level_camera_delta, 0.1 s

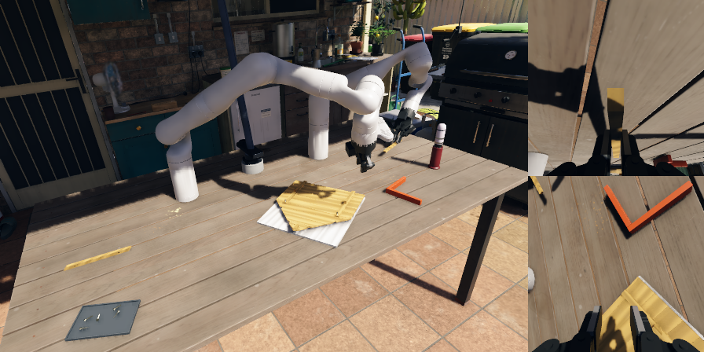R 301 478 968, 15 87 47, 18 44 -88, 29. L 615 591 1451, -44 77 -47, 72 0 -69, 9. Camera 641, -3 46 89, 100 7 0

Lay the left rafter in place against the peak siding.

L491483484496503497491
